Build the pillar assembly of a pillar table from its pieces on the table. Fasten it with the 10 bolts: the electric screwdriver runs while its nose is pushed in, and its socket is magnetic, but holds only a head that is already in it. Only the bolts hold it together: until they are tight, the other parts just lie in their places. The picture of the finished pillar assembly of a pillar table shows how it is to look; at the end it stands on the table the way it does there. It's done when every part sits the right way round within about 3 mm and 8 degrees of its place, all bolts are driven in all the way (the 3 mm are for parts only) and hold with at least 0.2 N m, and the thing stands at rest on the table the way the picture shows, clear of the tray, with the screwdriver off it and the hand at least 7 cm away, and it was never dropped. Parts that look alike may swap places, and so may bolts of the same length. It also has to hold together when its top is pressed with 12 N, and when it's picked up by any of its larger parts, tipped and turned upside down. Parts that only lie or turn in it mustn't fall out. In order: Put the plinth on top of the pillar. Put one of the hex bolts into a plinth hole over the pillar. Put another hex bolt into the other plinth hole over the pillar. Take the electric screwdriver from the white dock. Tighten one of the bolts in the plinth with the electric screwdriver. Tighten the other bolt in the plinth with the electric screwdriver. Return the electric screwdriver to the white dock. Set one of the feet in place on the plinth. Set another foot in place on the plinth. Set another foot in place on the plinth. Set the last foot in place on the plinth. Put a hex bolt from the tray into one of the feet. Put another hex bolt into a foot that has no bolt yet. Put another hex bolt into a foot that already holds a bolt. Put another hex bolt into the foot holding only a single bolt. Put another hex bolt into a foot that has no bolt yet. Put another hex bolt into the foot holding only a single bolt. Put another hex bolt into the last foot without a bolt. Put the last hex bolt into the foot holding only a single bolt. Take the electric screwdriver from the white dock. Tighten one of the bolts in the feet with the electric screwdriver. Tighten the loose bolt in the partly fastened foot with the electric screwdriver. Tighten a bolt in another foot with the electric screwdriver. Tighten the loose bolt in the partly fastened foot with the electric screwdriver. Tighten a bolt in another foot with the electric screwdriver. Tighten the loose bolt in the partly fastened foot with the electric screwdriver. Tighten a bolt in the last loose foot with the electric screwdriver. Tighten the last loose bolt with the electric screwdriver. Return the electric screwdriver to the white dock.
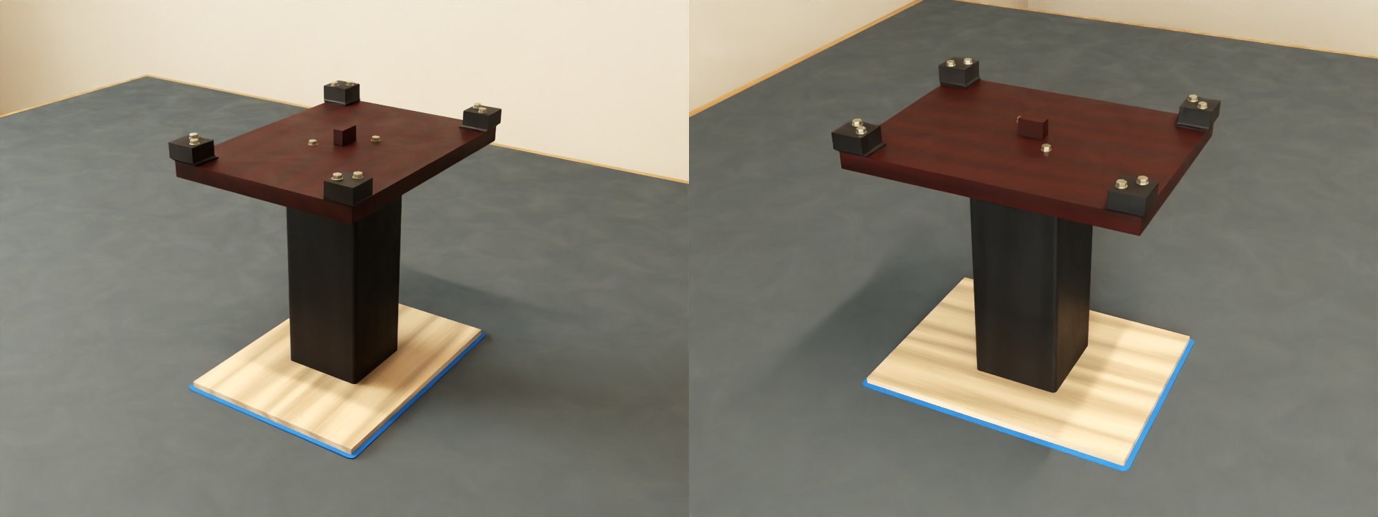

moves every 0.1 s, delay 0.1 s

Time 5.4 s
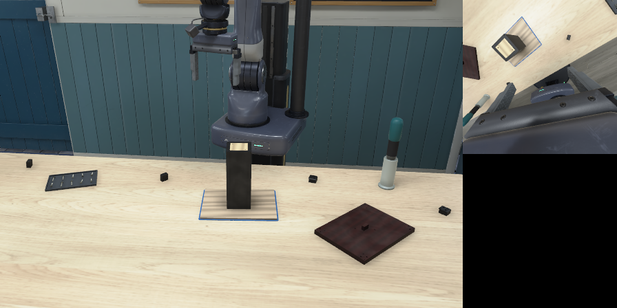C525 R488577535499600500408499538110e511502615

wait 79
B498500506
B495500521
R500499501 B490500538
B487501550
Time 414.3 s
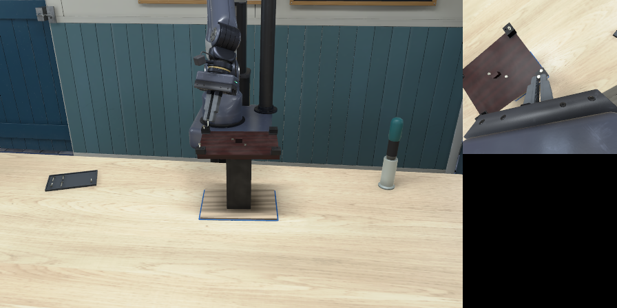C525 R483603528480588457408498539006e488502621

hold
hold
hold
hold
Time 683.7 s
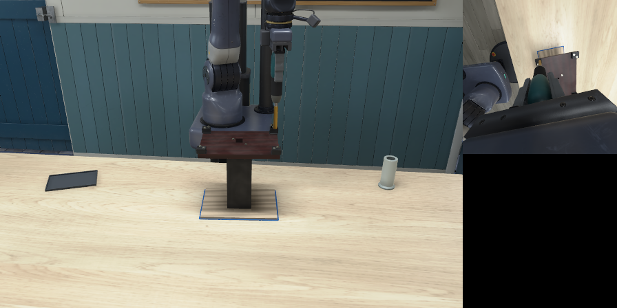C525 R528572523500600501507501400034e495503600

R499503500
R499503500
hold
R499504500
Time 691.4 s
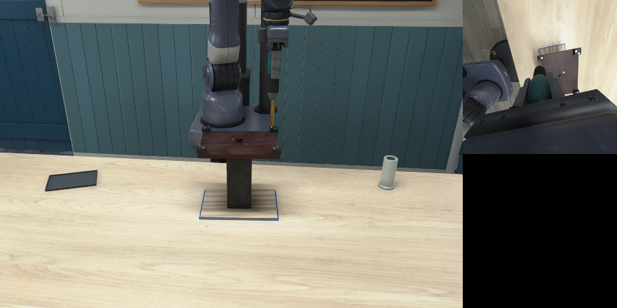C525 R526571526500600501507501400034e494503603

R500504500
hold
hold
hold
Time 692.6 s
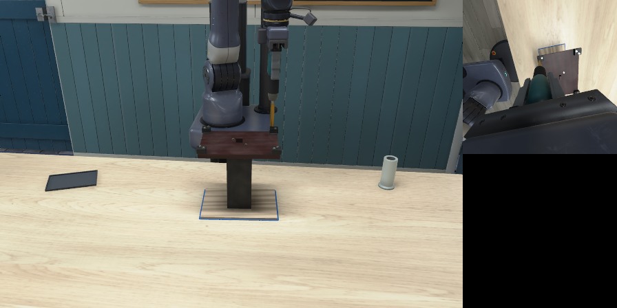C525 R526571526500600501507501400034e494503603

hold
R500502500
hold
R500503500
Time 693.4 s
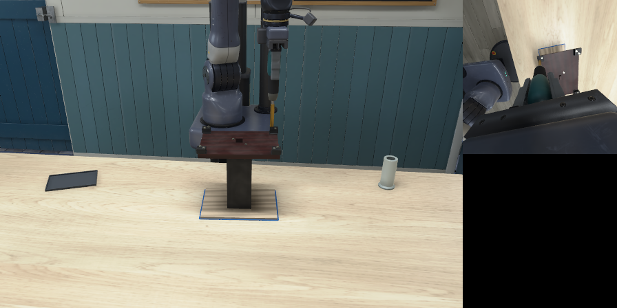C525 R526571526500600501507501400034e494503603

R500504500
hold
hold
hold
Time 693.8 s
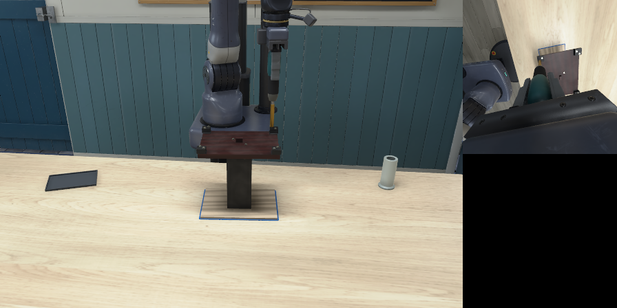C525 R526572526500600501507501400034e494503603

hold
R499503500
hold
hold
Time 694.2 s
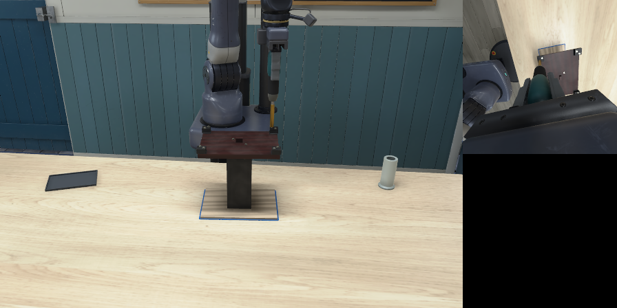C525 R526572526500600501507501400034e494503603

hold
hold
hold
R499503500
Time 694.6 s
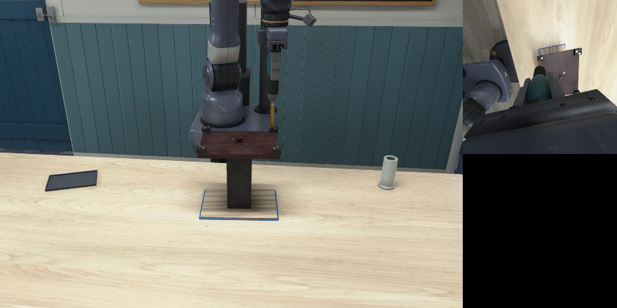C525 R526572526500600501507501400034e494503603

hold
R500503500
hold
R500503501
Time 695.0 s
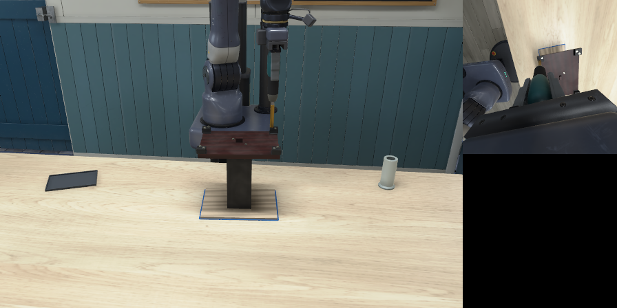C525 R526572526500600501507501400034e494503603

hold
R500504500
hold
hold
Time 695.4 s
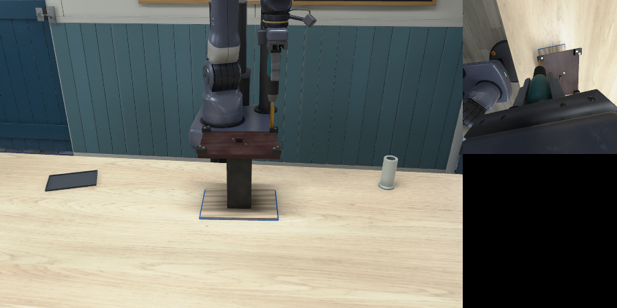C525 R526572526500600500507500400034e494503603

hold
hold
hold
hold
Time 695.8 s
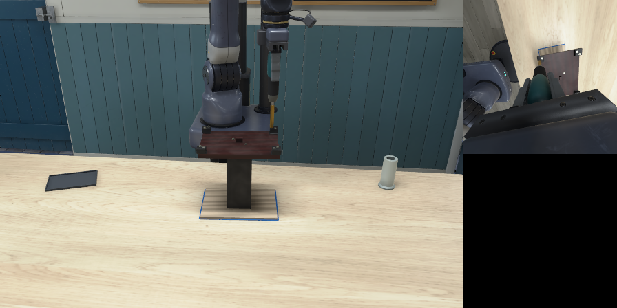C525 R526572526500600501507501400034e494503603

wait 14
R499502501
R499499501
R499494501
R500489500
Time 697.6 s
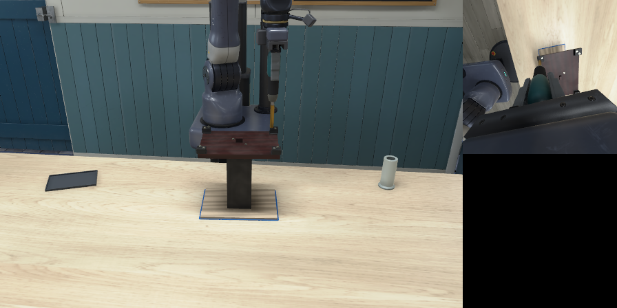C525 R526572526500600500507500400034e494503603

R504484501
R511485502
R523493503
R536503504
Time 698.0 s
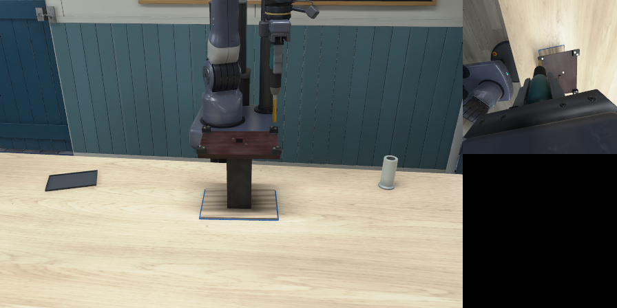C525 R528567526500600500507500400034e494503603

R544510504
R547513504
R548514505
R550515507
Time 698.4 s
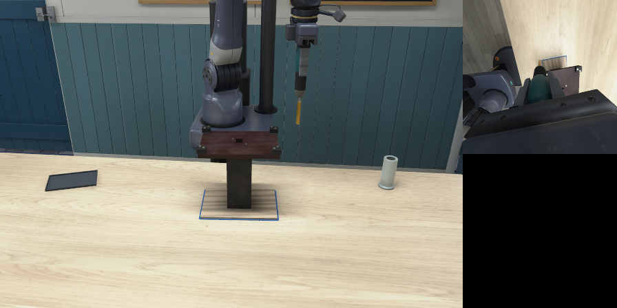C525 R547570527500600500507500400034e500504598

R548514507
R547515507
R546515507
R548515507
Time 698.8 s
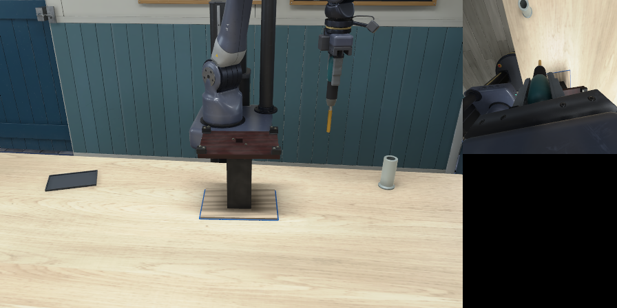C525 R569578530500600500507500400034e511508592

R548515505
R547516504
R545514504
R545512505
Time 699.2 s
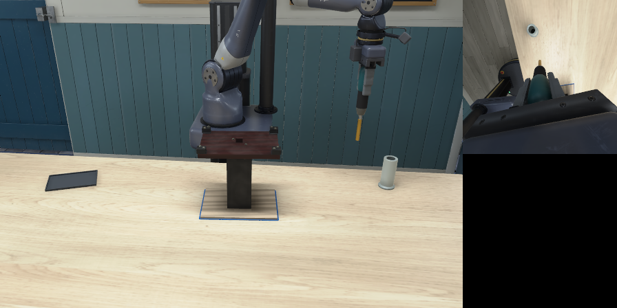C525 R590585532500600500507500400034e525515586

R542513505500499500500
R536515504
R528516503
R518514502
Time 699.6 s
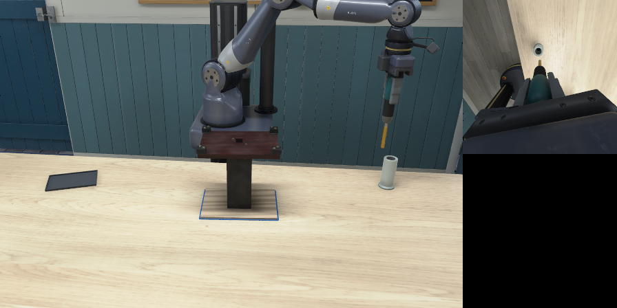C525 R609592534500600500508500400034e539525581

R509509500
R503505500
R500501500
hold
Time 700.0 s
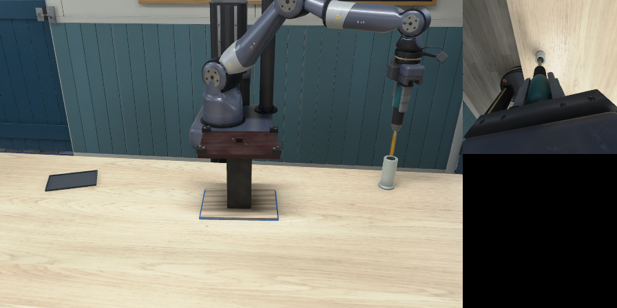C525 R615597534500600500508500400034e543529580

hold
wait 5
R499499501
hold
hold
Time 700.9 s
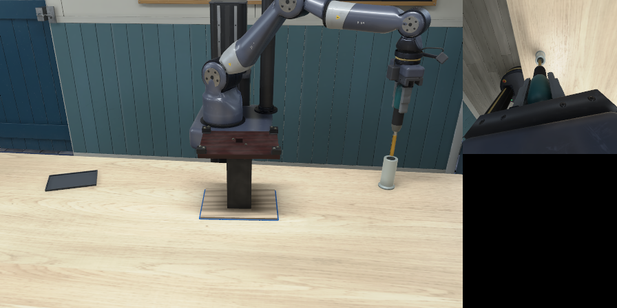C525 R615598534500600500508500400034e543529580

R498500500
R498505500
R498510499
R499513500
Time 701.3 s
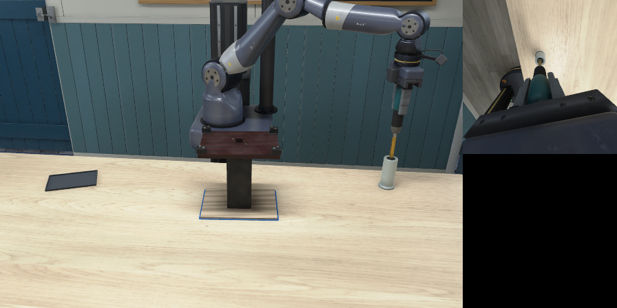C525 R615599534500600500508500400034e543529580

R499517500
R498521500
R497525499
R498525500
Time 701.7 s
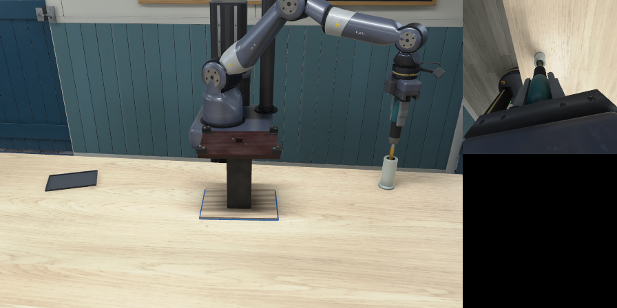C525 R614608534500600500508500400034e544530579

R499524501
R500521501
R500516501500501500500
R499511501
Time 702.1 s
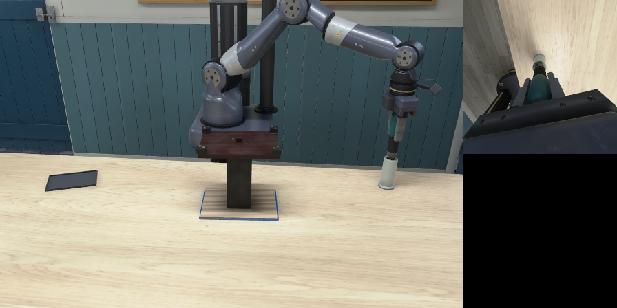C525 R614619534500600500508500400034e546533578

R499506501
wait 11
R499500500
R499500500500500500522
hold
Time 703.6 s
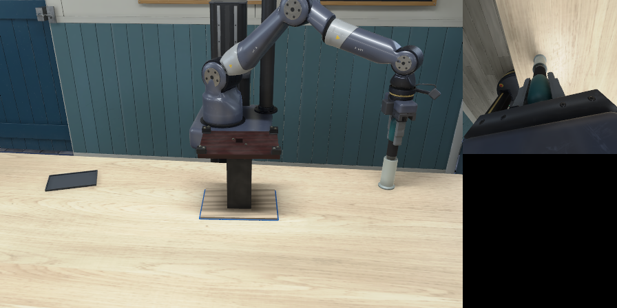C525 R615622534500600500507500400034e547534577

hold
hold
hold
hold
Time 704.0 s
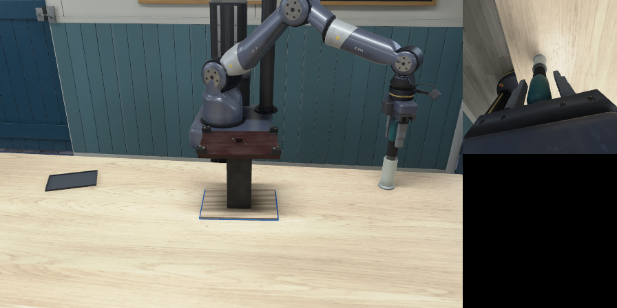C525 R615622534500600500507500400056e547534577

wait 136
R499495501
R499490501
R499481501
R500474501
R499466501
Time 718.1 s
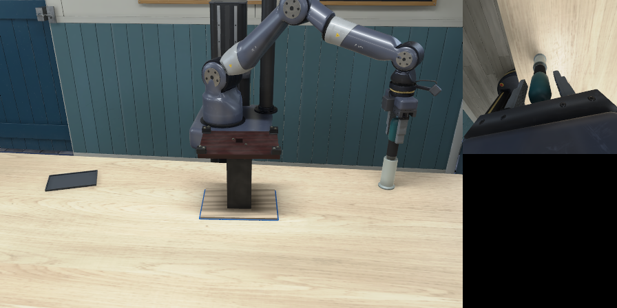C525 R615618534501600500507500400056e546533578

R497463501
R495464503
R494467505
R490477507
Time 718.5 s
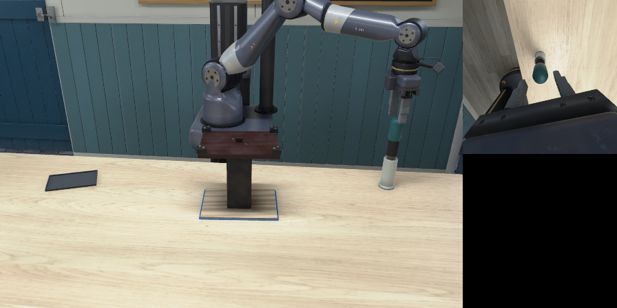C525 R614602535501600500507500400056e543529580

R486485509
R485493509
R488498508
R493500505
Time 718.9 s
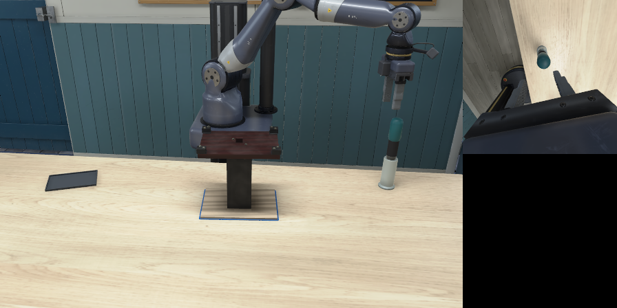C525 R609595538501600500507500400056e538523583

hold
hold
hold
hold
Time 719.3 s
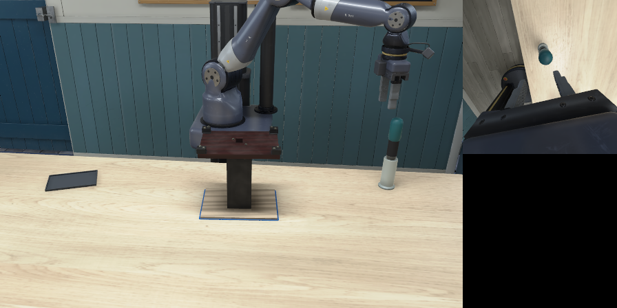C525 R607595539500600500507500400056e537522584

hold
hold
hold
hold
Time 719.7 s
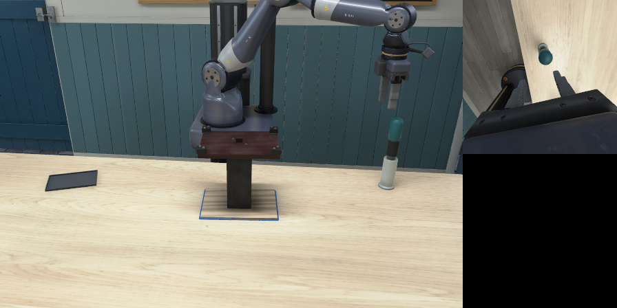C525 R607595539500600500507500400056e537522584

hold
hold
hold
hold
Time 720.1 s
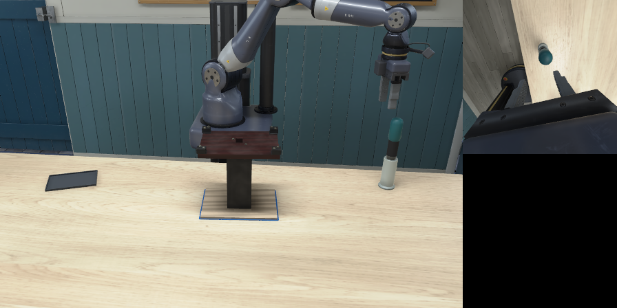C525 R607595539500600500507500400056e537522584

done
